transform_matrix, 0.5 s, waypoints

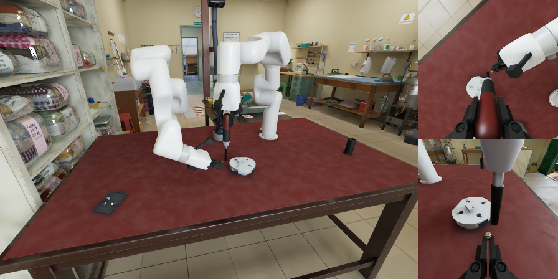R 457 -143 79, 0 89 -46, 100 0 0, 3. L 466 -103 286, 0 0 -100, -60 -80 0, 31. Camera 1170 -324 527, -89 19 -41, 21 98 -2
right matrix: 0.001 1.000 -0.002 0.457 0.457 0.001 0.889 -0.143 0.889 -0.002 -0.457 0.079; gripper: 0.003
left matrix: 0.797 -0.603 -0.002 0.466 -0.603 -0.797 0.000 -0.103 -0.002 0.002 -1.000 0.286; gripper: 0.031

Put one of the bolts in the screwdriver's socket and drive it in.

right gripper: 0.002
left matrix: 0.797 -0.603 -0.002 0.461 -0.603 -0.797 0.000 -0.111 -0.002 0.002 -1.000 0.285; gripper: 0.000
